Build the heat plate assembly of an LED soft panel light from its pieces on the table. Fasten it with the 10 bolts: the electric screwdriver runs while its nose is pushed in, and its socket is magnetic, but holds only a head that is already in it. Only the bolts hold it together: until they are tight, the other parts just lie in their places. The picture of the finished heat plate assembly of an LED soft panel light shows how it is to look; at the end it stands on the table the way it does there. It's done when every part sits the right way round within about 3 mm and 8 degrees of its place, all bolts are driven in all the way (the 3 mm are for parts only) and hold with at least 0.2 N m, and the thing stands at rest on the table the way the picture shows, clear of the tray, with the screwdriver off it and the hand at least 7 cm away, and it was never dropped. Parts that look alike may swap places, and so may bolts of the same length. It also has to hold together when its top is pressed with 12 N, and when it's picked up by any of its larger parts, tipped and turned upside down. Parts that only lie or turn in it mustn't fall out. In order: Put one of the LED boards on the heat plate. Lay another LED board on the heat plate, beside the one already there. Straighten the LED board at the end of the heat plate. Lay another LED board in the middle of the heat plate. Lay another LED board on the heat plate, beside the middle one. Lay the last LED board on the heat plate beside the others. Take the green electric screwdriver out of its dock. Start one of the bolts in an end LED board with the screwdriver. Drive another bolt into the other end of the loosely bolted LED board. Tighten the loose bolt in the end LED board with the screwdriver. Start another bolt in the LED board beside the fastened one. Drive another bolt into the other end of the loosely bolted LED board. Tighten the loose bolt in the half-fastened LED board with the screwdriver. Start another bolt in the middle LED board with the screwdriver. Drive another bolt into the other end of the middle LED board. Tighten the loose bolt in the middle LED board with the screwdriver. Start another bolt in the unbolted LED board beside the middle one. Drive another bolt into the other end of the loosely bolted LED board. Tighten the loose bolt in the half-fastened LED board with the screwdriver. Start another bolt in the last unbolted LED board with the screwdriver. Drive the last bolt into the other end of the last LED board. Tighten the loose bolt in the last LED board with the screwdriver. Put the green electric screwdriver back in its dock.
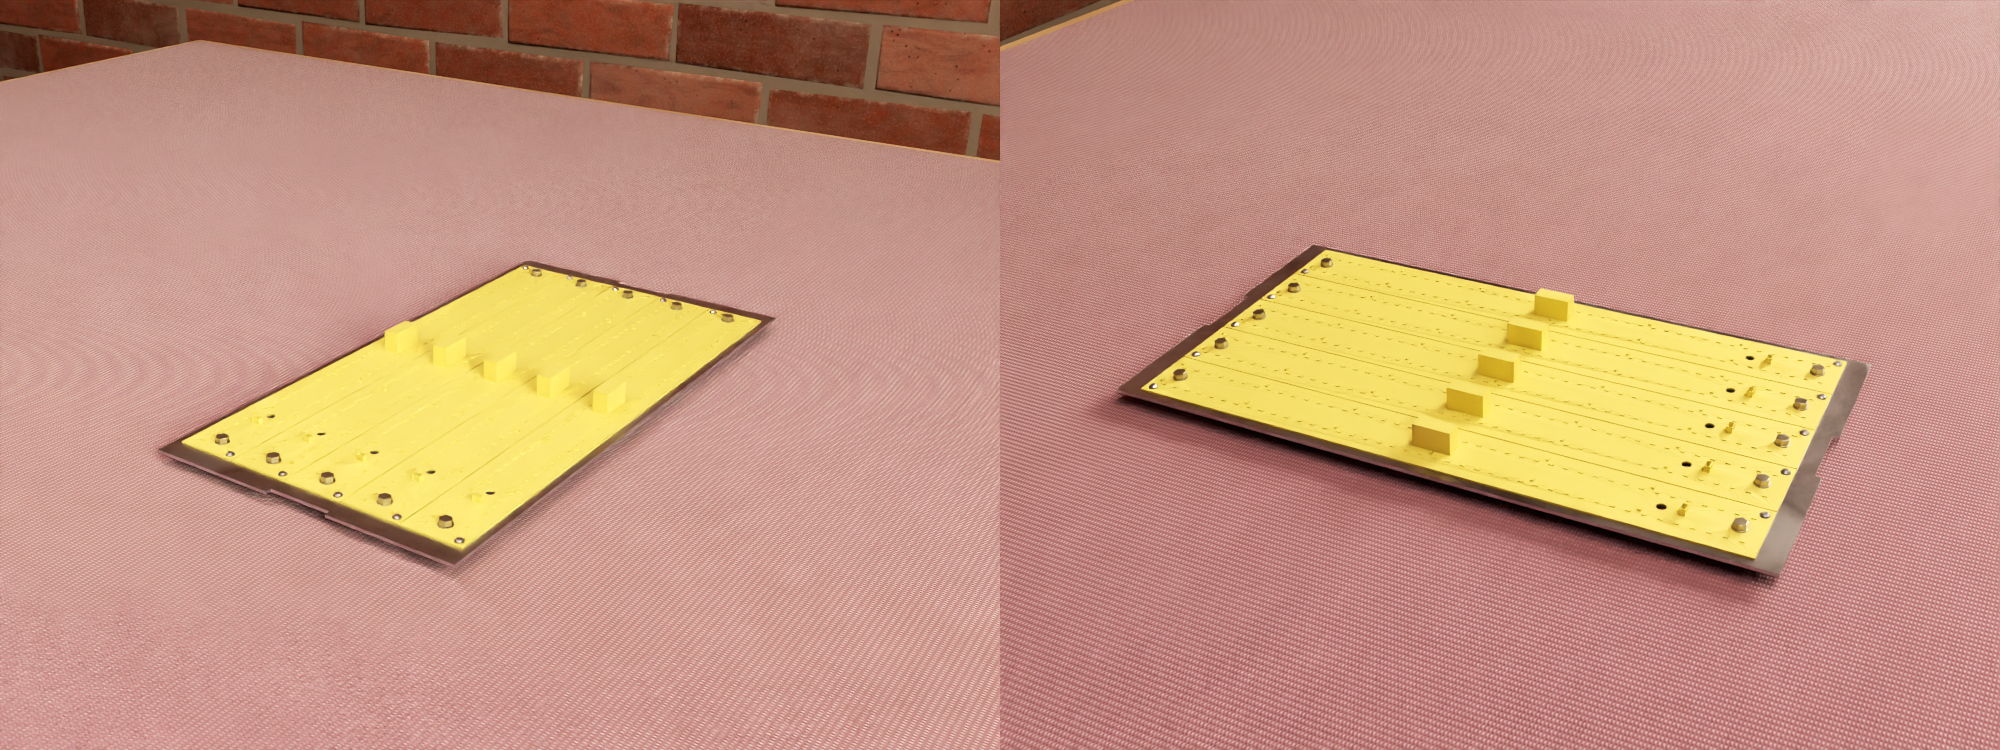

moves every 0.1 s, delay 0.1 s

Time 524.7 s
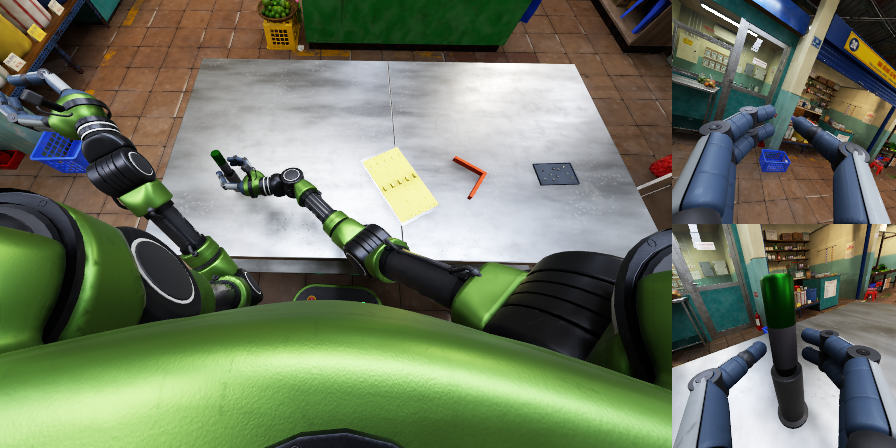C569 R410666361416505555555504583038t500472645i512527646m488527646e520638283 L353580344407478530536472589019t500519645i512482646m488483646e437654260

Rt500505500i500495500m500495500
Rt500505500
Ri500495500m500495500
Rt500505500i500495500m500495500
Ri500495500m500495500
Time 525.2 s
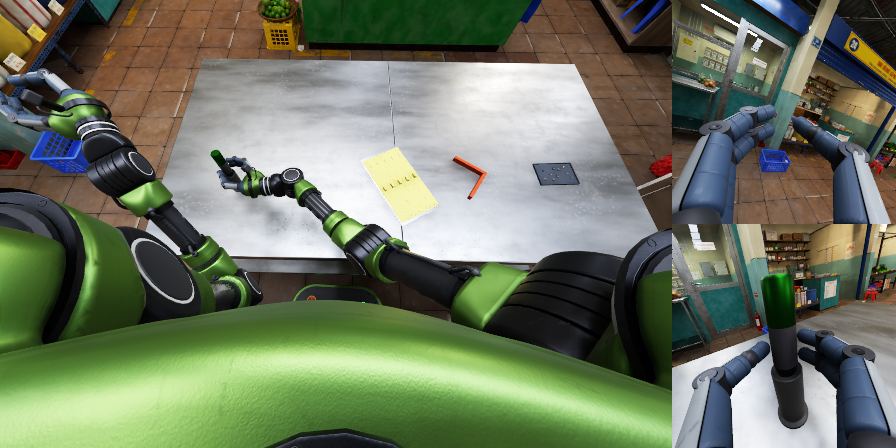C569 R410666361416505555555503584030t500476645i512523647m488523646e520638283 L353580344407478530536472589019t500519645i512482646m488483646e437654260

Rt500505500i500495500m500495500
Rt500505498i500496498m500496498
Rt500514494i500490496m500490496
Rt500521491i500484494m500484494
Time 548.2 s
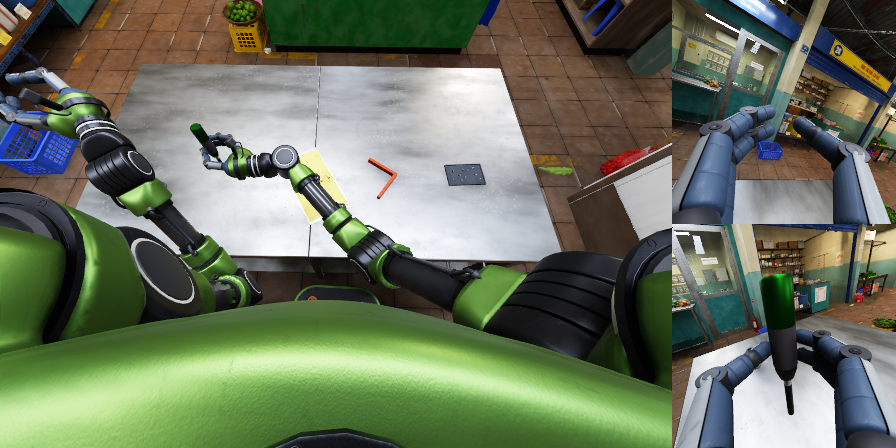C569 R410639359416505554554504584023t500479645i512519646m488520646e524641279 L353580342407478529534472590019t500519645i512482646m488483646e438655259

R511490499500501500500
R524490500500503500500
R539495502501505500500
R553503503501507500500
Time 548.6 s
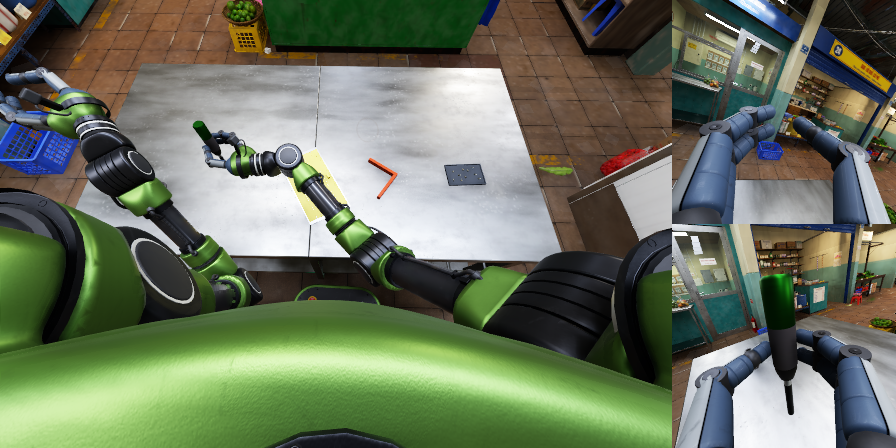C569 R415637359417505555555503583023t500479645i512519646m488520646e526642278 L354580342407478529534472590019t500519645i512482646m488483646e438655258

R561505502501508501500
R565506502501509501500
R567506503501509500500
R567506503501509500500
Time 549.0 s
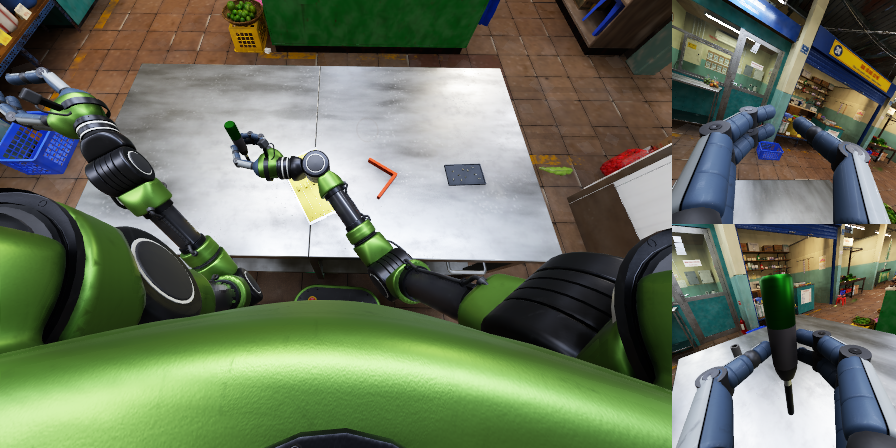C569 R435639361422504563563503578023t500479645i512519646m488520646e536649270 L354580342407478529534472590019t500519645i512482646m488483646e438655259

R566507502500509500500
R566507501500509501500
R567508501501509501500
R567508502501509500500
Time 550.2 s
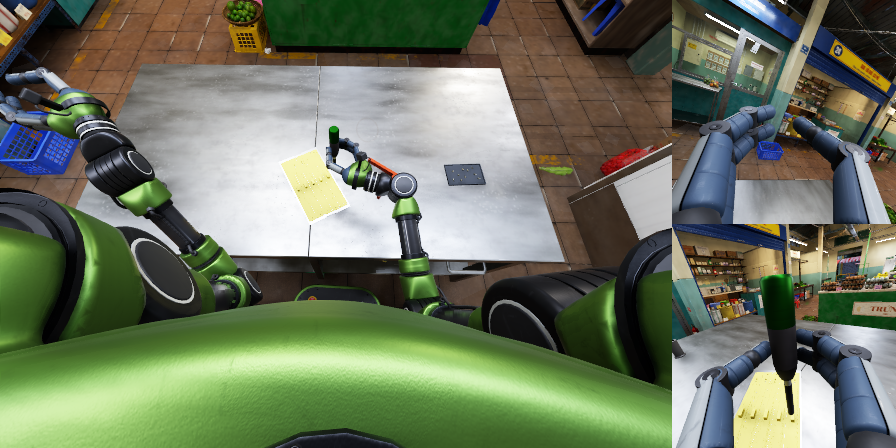C569 R502648366445503583583501555023t500479645i512519646m488520646e556655244 L353580342407478529534472590019t500519645i512482646m488483646e438655259

R565508507500509501500
R566508506500509501500
R567509506501509500500
R568509506501509500500
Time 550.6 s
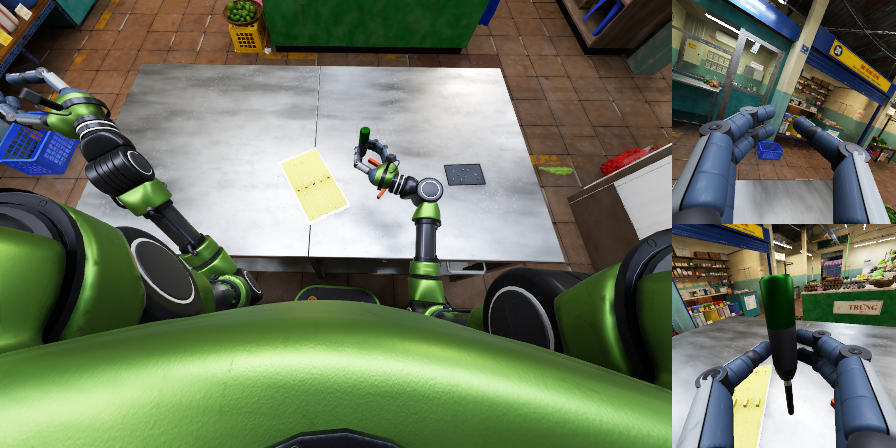C569 R524651368453503588588502547023t500479645i512519646m488520646e556655242 L353580342407478529534472590019t500519645i512482646m488483646e438655259

R567509505501509500500
R566510505501510500500
R566511504501510500500
R566511504501509500500
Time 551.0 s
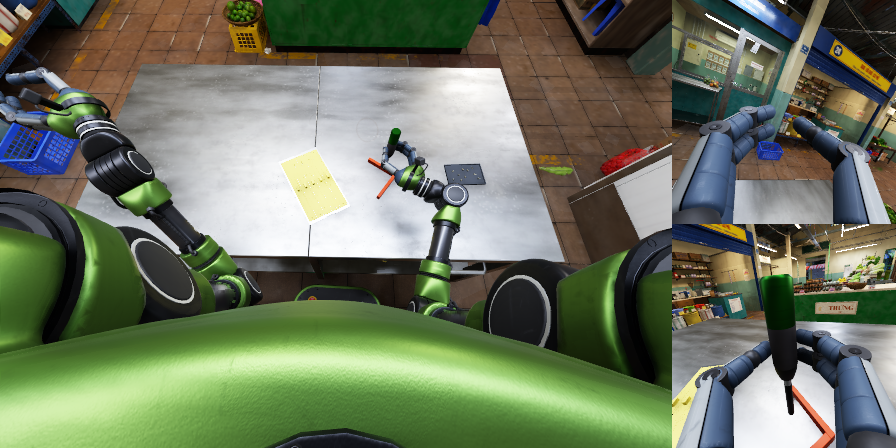C569 R544654370461502592592501539023t500479645i512519646m488519646e556655243 L353580342407478529534472590019t500519645i512482646m488483646e438655259

R565509504500509500500
R565508504500509500500
R565507503500509500500
R567507502501509500500
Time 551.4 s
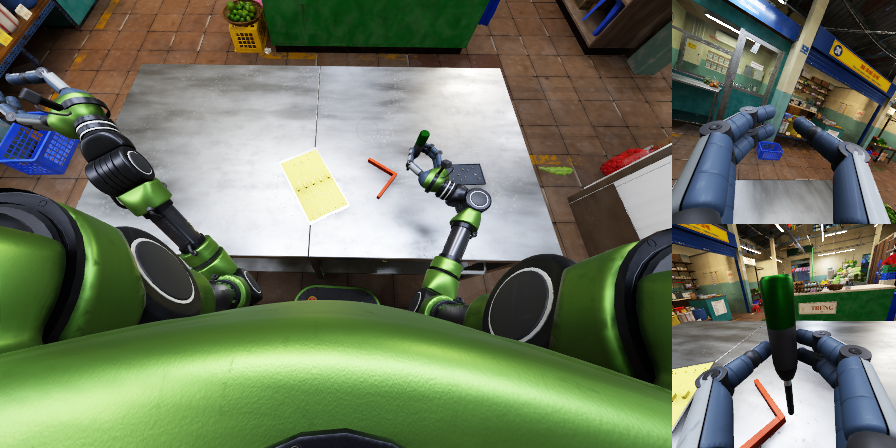C569 R569658372472501596596501528023t500479645i512519646m488519646e559655247 L353580342407478529534472590019t500519645i512482646m488483646e438655259

R568507503501509500500
R568508504500509500500
R567507505500510500500
R565507506500510500500
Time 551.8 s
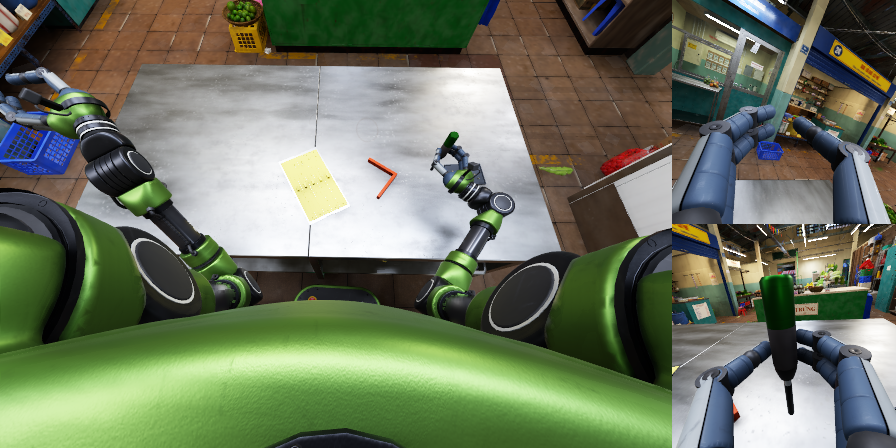C569 R593661373482500598598501518023t500479645i512519646m488519646e565654254 L353580342407478529534472590019t500519645i512482646m488483646e438655259

R564507506501509500500
R563508505501509500500
R563510504500509500500
R561510502500509499500
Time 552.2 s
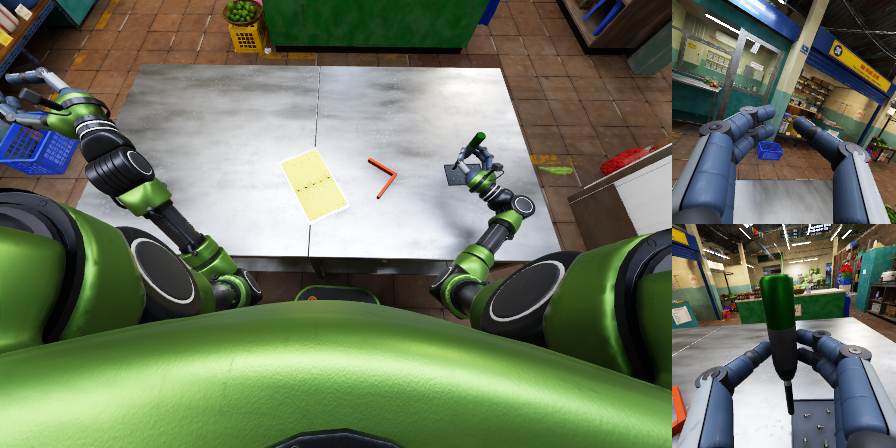C569 R615664376492499600600501508023t500479645i512519646m488519646e575652261 L353580342407478529534472590019t500519645i512482646m488483646e437655259

R558508502500508499500
R550508501500507500500
R542508502500506500500
R530510501500505500500
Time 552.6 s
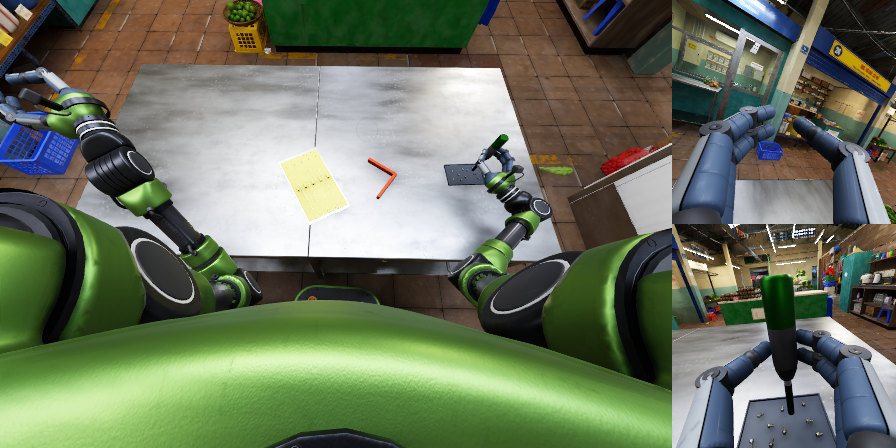C569 R634668377501499600600501499023t500479645i512519646m488519646e586647267 L353580342407478529534472590019t500519645i512482646m488483646e437655259

R518513501
R508512500
hold
hold
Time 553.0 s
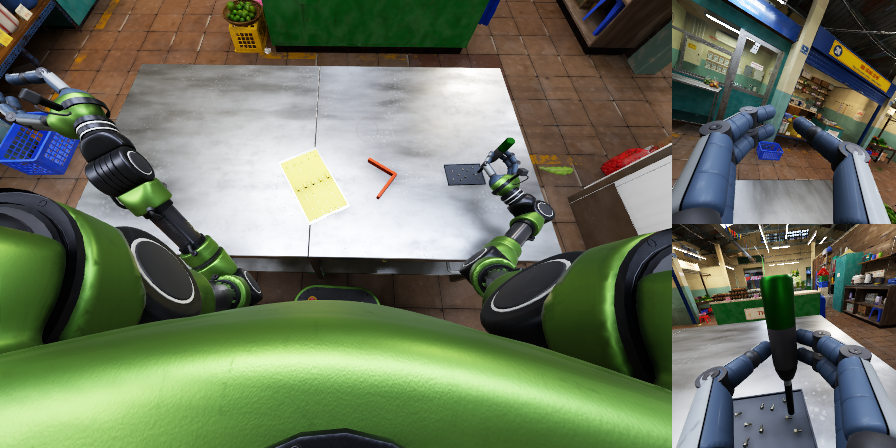C569 R641672377504499600600501496023t500479645i512519646m488519646e592643270 L353579342407478529534472590019t500519645i512482646m488483646e437655259

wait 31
Ri500483494
hold
hold
hold
hold
hold
hold
hold
hold
hold
hold
hold
R499499499
R497500500
R494500501
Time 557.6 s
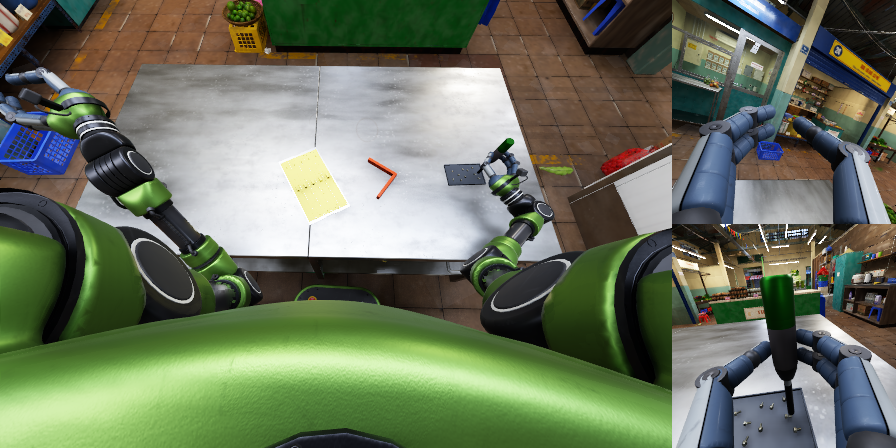C569 R641673377504499600600500496023t500479645i512519646m488519646e592643271 L353580342407478529534472590019t500519645i512482646m488483646e437655259

R493501501
R495502500
hold
R499502498
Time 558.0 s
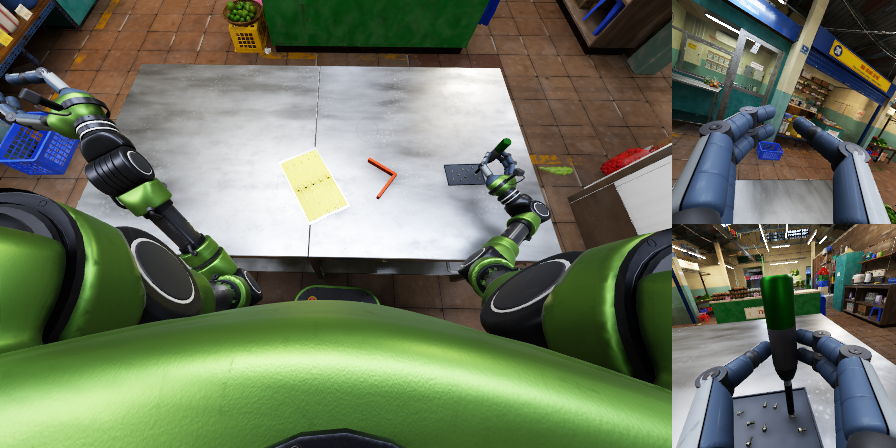C569 R639674378504499600600500496023t500479645i512519646m488519646e591644270 L353580342407478529534472590019t500519645i512482646m488483646e437655259

hold
hold
hold
R499500500
hold
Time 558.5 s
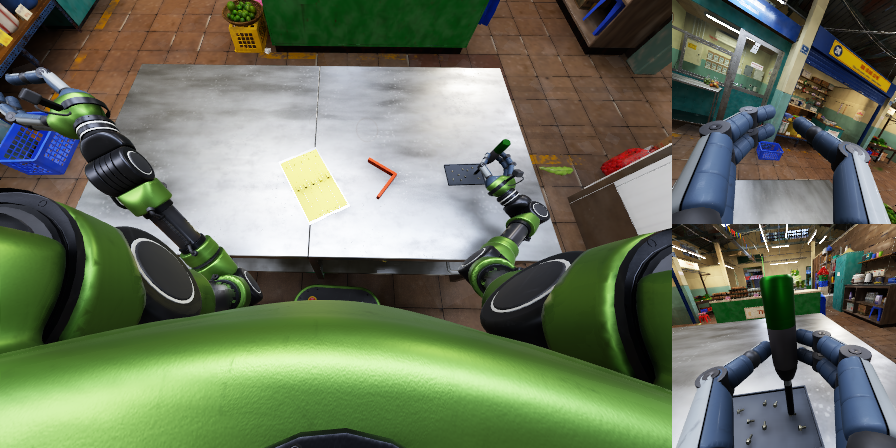C569 R639674378504499600600500496023t500479645i512519646m488519646e591644270 L353580342407478529534472590019t500519645i512482646m488483646e437655259

hold
hold
R500499498
R500500498
R499500498
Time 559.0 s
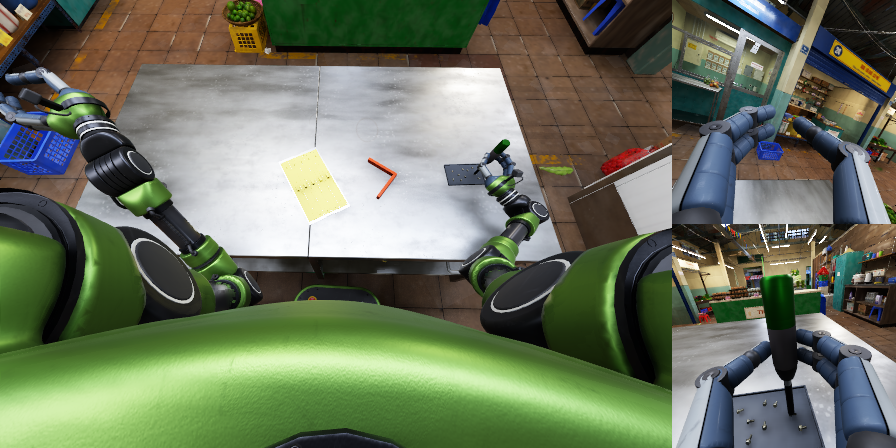C569 R639675378504499600600500496023t500479645i512519646m488519646e592644271 L353580342407478529534472590019t500519645i512482646m488483646e437655259

R499500499
hold
R499499499
hold
hold
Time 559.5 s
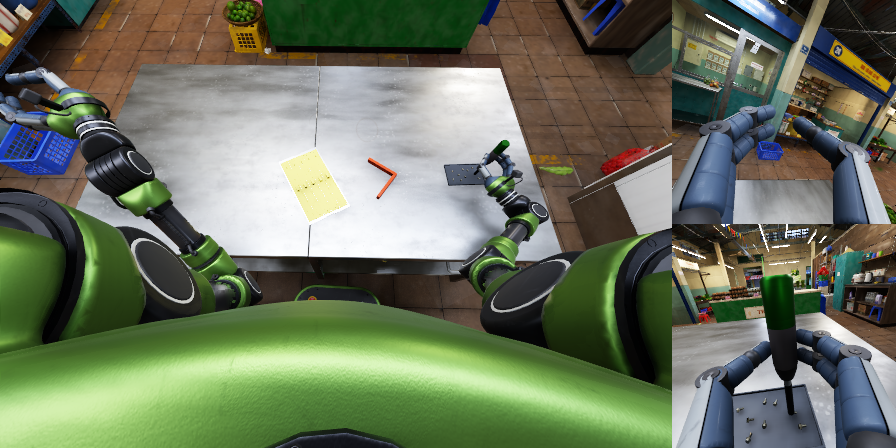C569 R639675378504499600600500496023t500479645i512519646m488519646e592643271 L353580342407478529534472590019t500519645i512482646m488483646e437655259

hold
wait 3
R498498495
R496497491
R495497487500503500500
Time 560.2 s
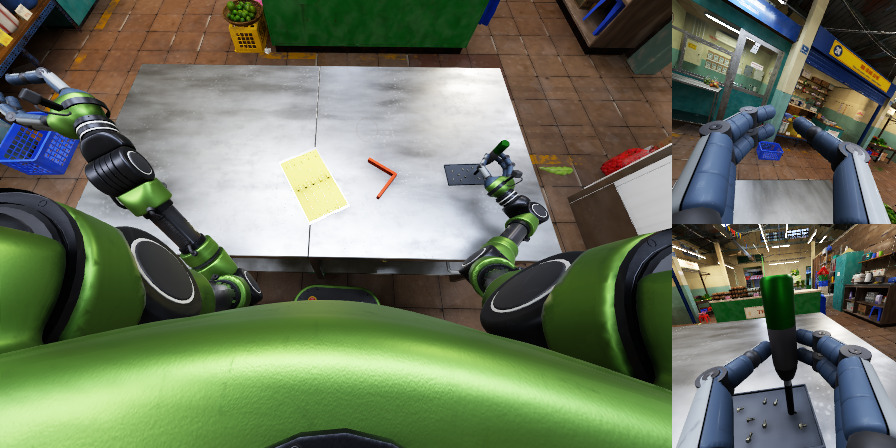C569 R639675377504499600600500496023t500479645i512519646m488519646e591644270 L353580342407478529534472590019t500519645i512482646m488483646e437655259

R495497487500506500500
R495498488500512500500
R496498491500516500500
R497499493500519500500
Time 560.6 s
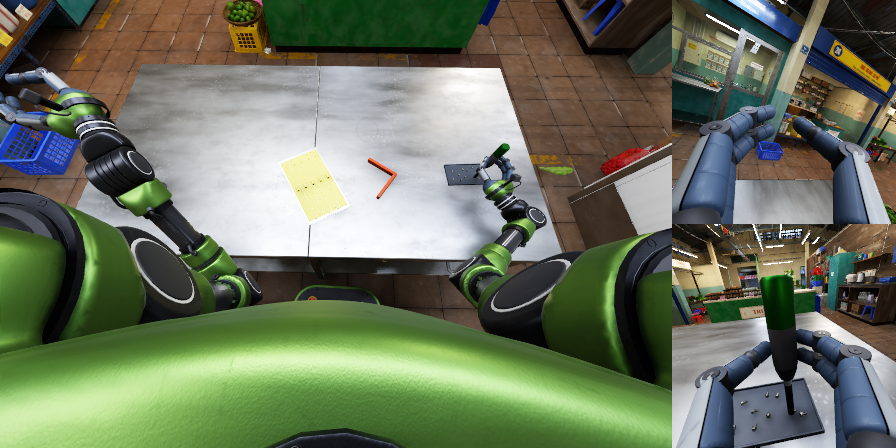C569 R638675373511500599599500489023t500479645i512519646m488519646e585648265 L353579342407478529534472590019t500519645i512482646m488483646e437655259

R499499494501521500500
R500499494501521500500
R502500493501520500500
R504499492500514500500
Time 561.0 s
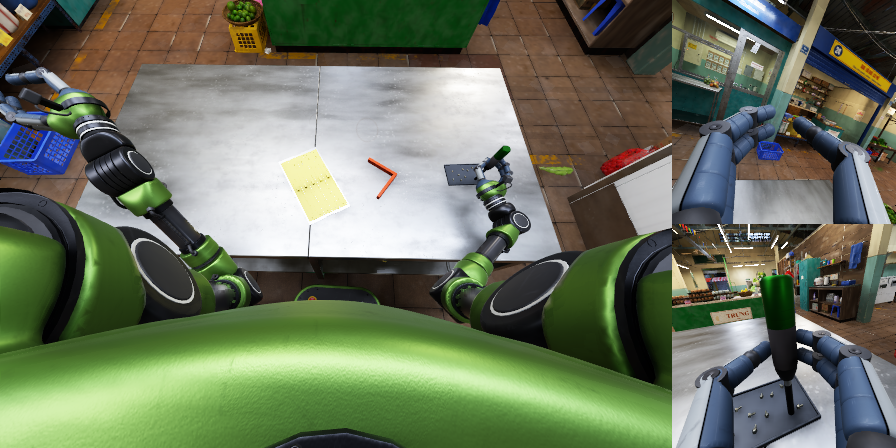C569 R638675372533500594594500467023t500479645i512519646m488519646e574652258 L353580342407478529534472590019t500519645i512482646m488483646e437655259

R506499491
R505499493
hold
R501499498
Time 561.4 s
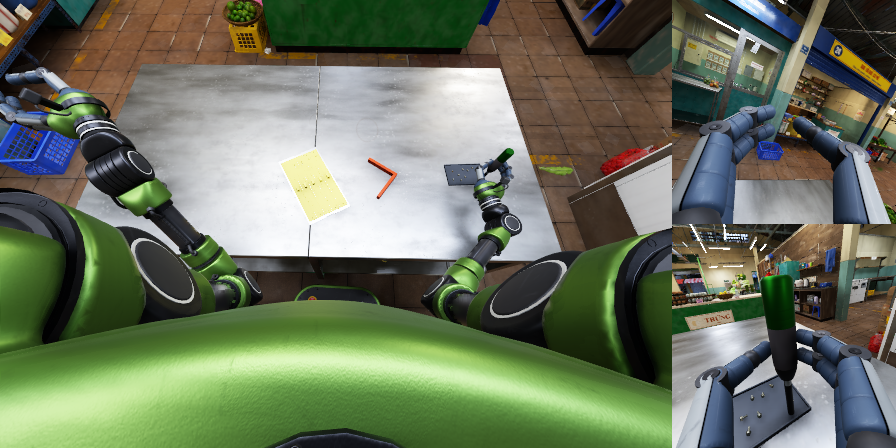C569 R640675369545500589589500455023t500479645i512519646m488519646e569654255 L353580342407478529534472590019t500519645i512482646m488483646e438655259

R500498499
R500496500
R500493500
R500490500
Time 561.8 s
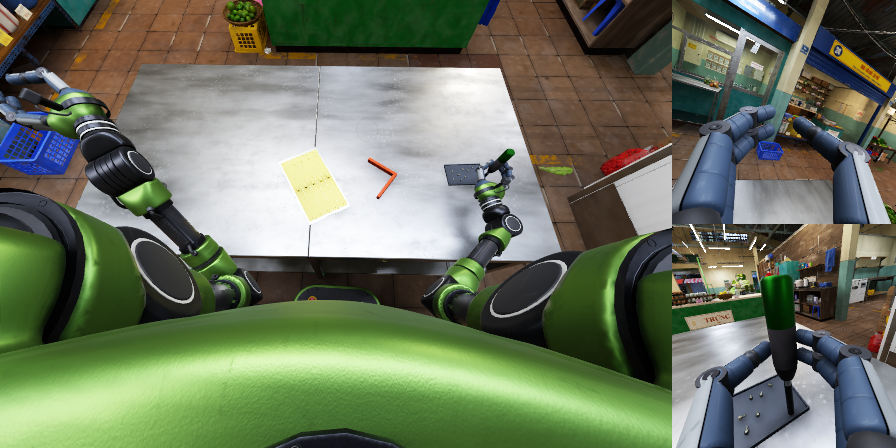C569 R640675369545500589589501455023t500479645i512519646m488519646e569654254 L353580342407478529534472590019t500519645i512482646m488483646e437655259

R500488499
R500487499
R500487499
R499490500
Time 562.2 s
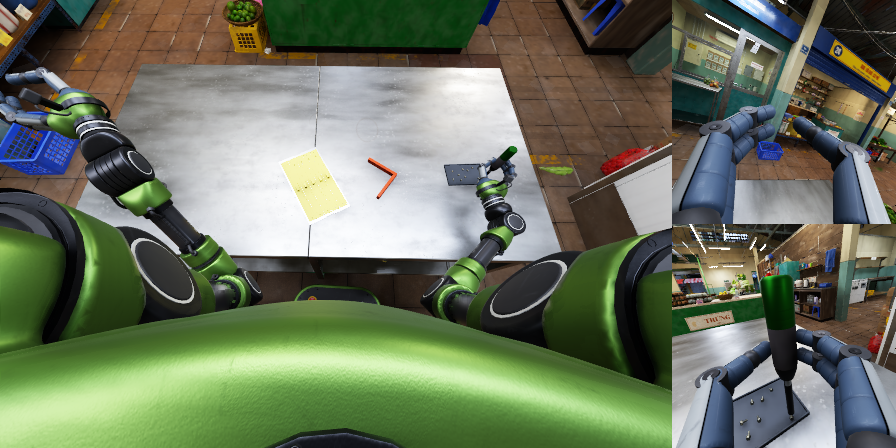C569 R640672369545500590590500455023t500479645i512519646m488519646e569654254 L353580342407478529534472590019t500519645i512482646m488483646e437655259

hold
hold
R500498499
hold
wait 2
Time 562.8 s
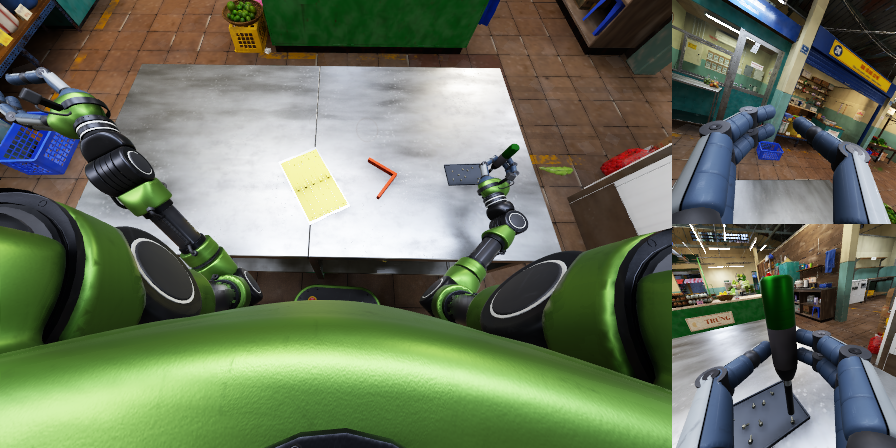C569 R640669369545500590590500455023t500479645i512519646m488519646e569654254 L353580342407478529534472590019t500519645i512482646m488483646e437655259

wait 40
R499498499
R498492501
R495488505
R487490514500498500500
R479497523500497500500
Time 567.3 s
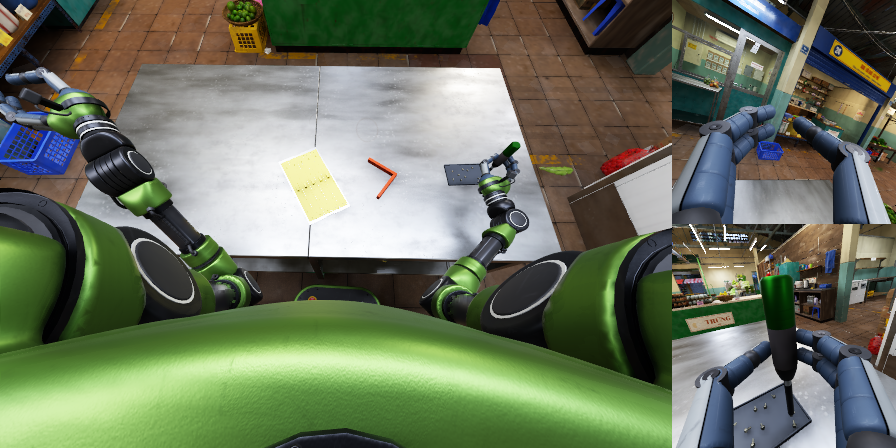C569 R639667370545500589589500455023t500479645i512519646m488519646e568654254 L353580342407478529534472590019t500519645i512482646m488483646e437655259

R475502528500496500500
R475504527500496500500
R479506523500496500500
R483507517
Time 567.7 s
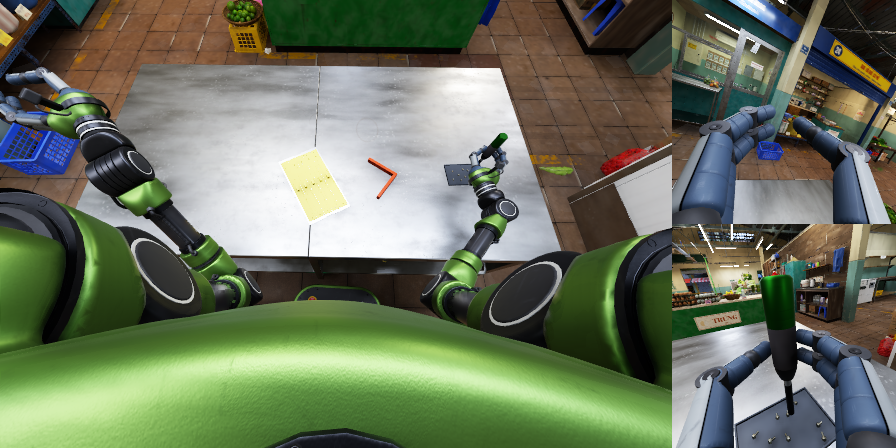C569 R632668378541500591591500459023t500479645i512519646m488519646e569653257 L353580342407478529534472590019t500519645i512482646m488483646e437655259

R489509511500498500500
R494510505
R498507501
hold
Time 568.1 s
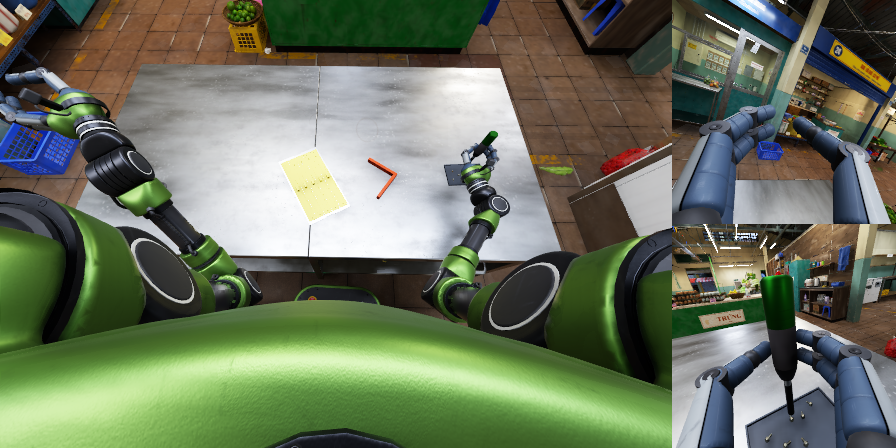C569 R627672383539500592592500461023t500479645i512519646m488519646e570653259 L353580342407478529534472590019t500519645i512482646m488483646e437655259

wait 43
R500499499
R500501499
R500502499501500501500
R500504499
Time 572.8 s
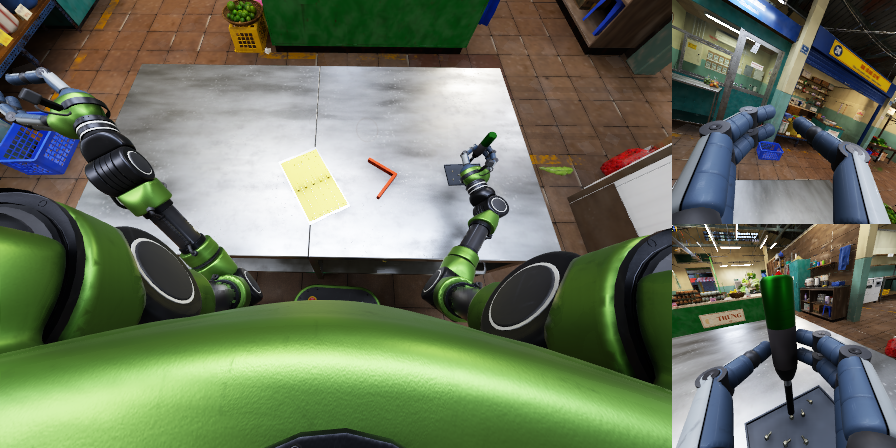C569 R627672383539500592592500461023t500479645i512519646m488519646e570653259 L353580342407478529534472590019t500519645i512482646m488483646e437655259

R500504499
R500503499
R499501499
R499501499
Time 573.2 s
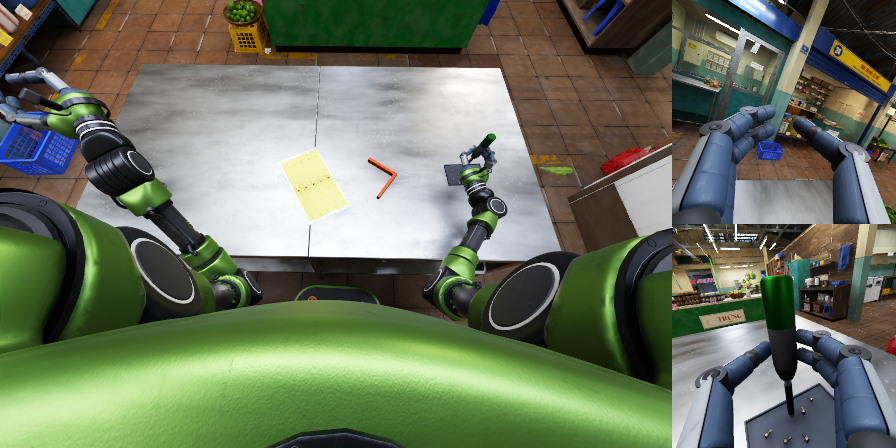C569 R628674383539500592592501461023t500479645i512519646m488519646e570653260 L353580342407478529534472590019t500519645i512482646m488483646e437655259

hold
R499500499
hold
R499500499
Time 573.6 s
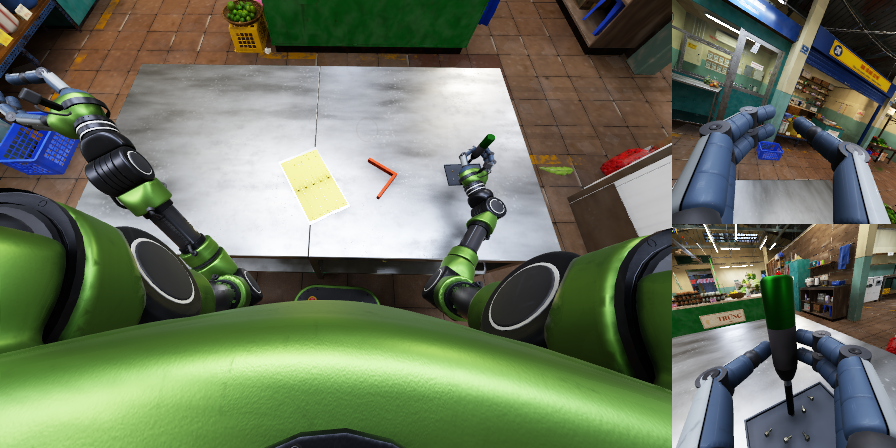C569 R627675383539500592592501461023t500479645i512519646m488519646e570653260 L353580342407478529534472590019t500519645i512482646m488483646e437655259

R500500499
hold
R500498499
hold
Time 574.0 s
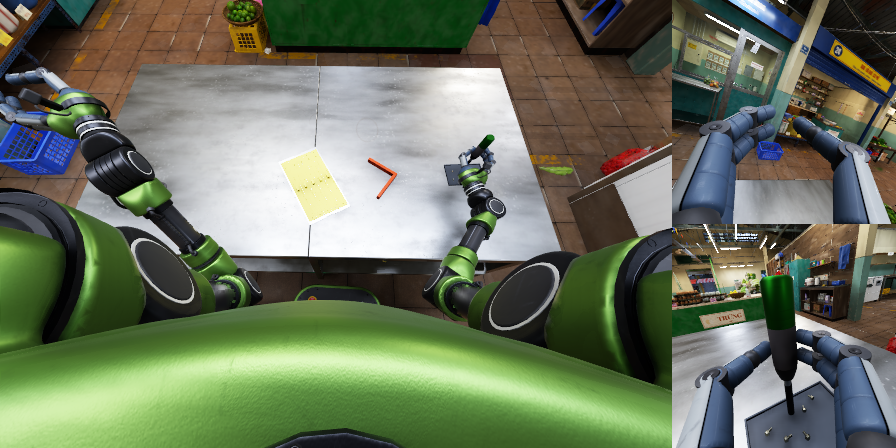C569 R627675383539500592592501461023t500479645i512519646m488519646e570653260 L353580342407478529534472590019t500519645i512482646m488483646e437655259

hold
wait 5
R500499499
R500500499
hold
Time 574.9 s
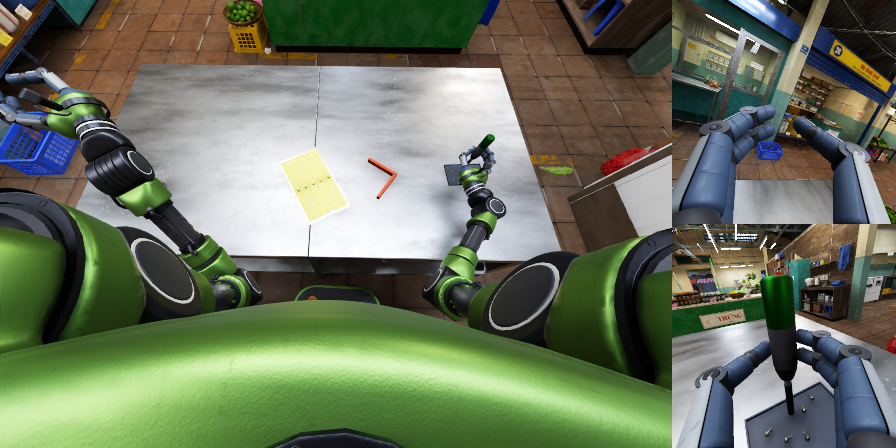C569 R627675383539500592592501461023t500479645i512519646m488519646e570653260 L353580342407478529534472590019t500519645i512482646m488483646e437655259

R500500499
R500500499
hold
R500499499
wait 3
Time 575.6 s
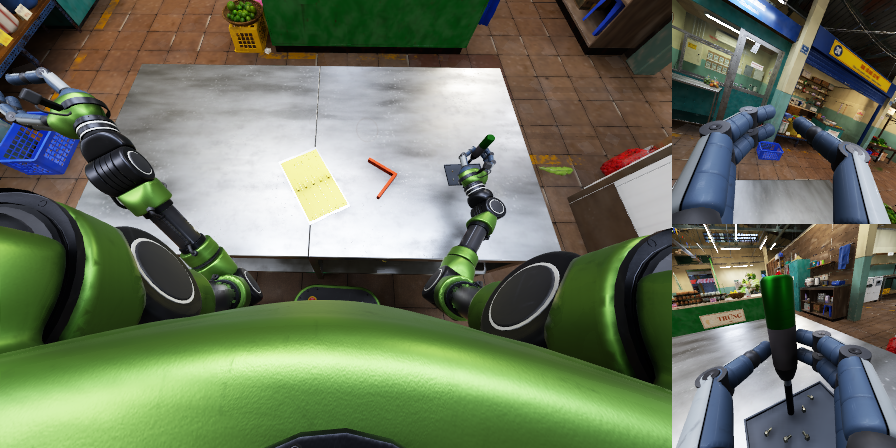C569 R627675384539500592592501461023t500479645i512519646m488519646e570653260 L353580342407478529534472590019t500519645i512482646m488483646e438655259

hold
hold
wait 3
R497500501
R492501502
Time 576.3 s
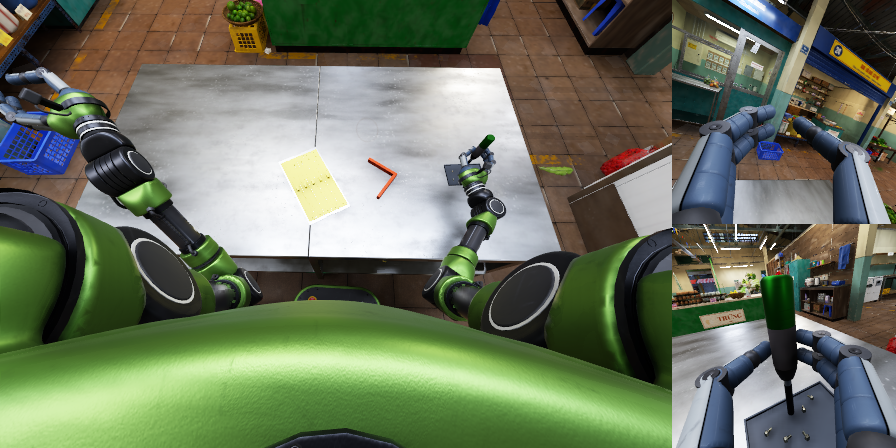C569 R627675383539500592592501461023t500479645i512519646m488519646e570653260 L353580342407478529534472590019t500519645i512482646m488483646e437655259

R488501503
R485500503
R485500502500495500500m500482493
R487499501500490500500
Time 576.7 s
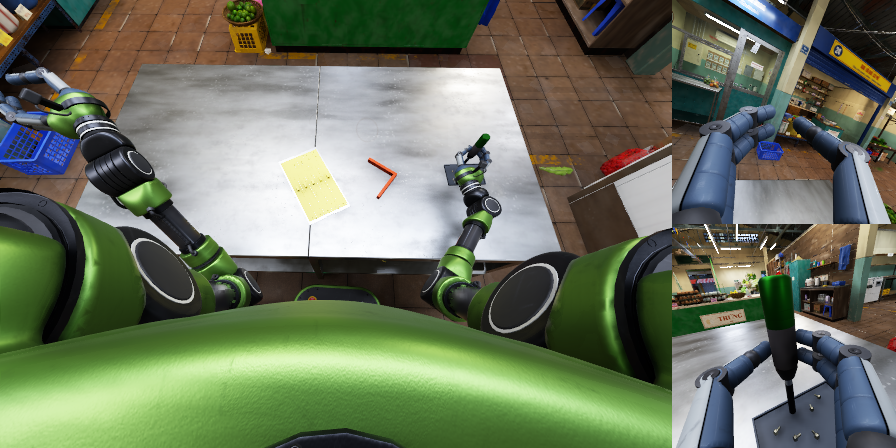C569 R624675385539500592592501461023t500479645i512519646m488520646e569653260 L353580342407478529534472590019t500519645i512482646m488483646e438655259

R491499499500485500500
R494499499500481500500
R495499498500479500500
R497499498500478500500
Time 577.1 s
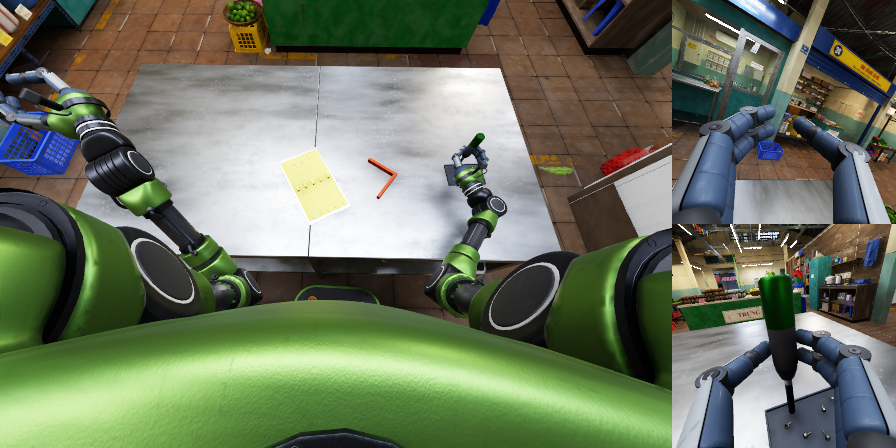C569 R620675385522500598598501478023t500479645i512519646m488520646e572652262 L353580342407478529534472590019t500519645i512482646m488483646e438655259

R497499498500479500500
R498499498500479500500
R498499497500479500500
R498499496499478500500
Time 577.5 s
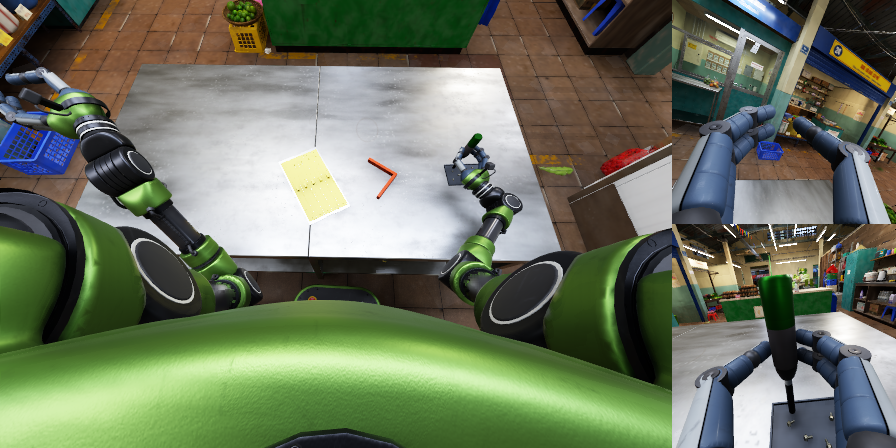C569 R618675385497499600600500503023t500479645i512519646m488520646e581648269 L353580342407478529534472590019t500519645i512482646m488483646e437655259

R496499495499480501500
R493499494499484501500
R490499493500489500500
R489500493
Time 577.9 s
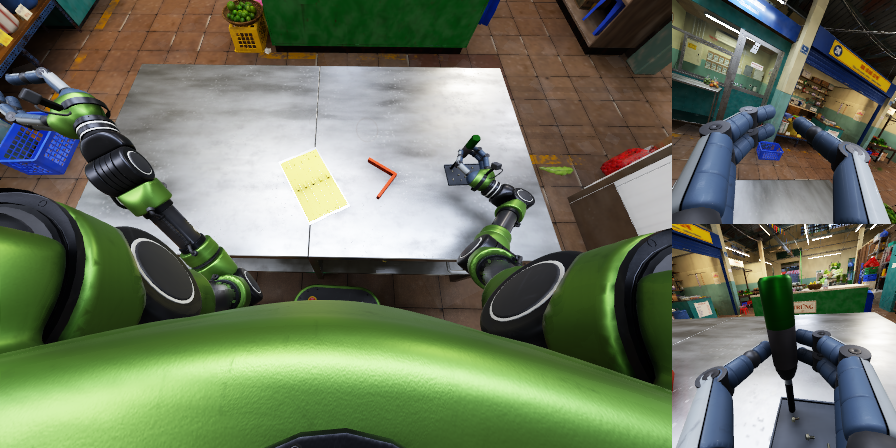C569 R616675383475500597597501525023t500479645i512519646m488520646e591642277 L353580342407478529534472590019t500519645i512482646m488483646e437655259

R491500495500498500500
hold
Ri500484494
R500499499
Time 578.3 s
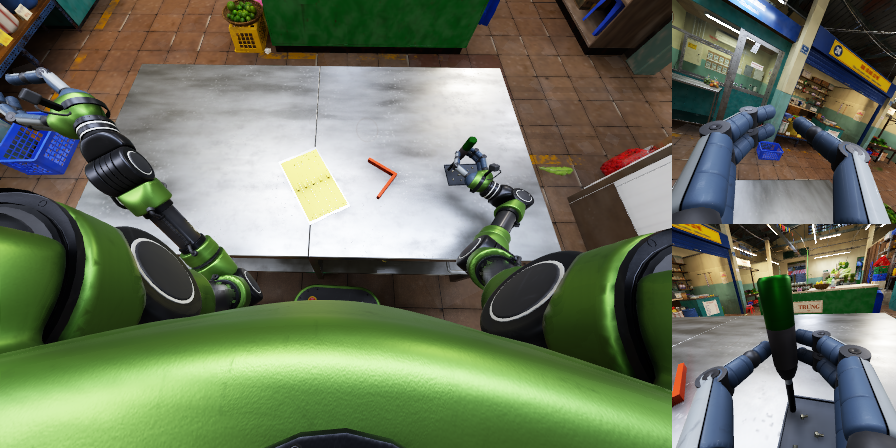C569 R614675382472500596596501528023t500479645i512519646m488520646e590642277 L353580342407478529534472590019t500519645i512482646m488483646e438655259

R500497499
R500495499
R499492499
R500488499
